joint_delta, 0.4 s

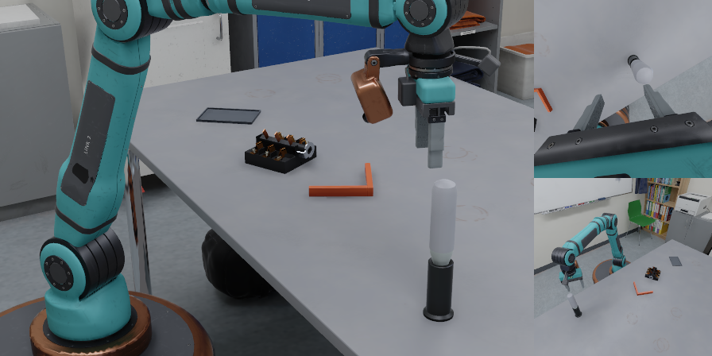R joints 92 15 74 1 90 144, 36 -759 264, 2 -1 -100, -83 -55 -1, 70. Base. Camera -1161 -1178 764, 79 47 -40, 49 -87 -3

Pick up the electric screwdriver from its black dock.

R516540492489475520500
